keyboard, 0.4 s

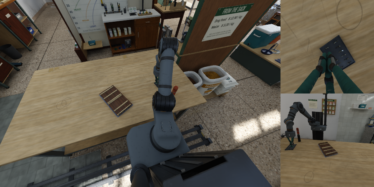R 178 746 649, 6 100 5, 79 -8 61, 4. Base. Camera 787, 0 83 56, 100 0 0

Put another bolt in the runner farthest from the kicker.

> a78 r21 s16 k1 q25 j3 x4
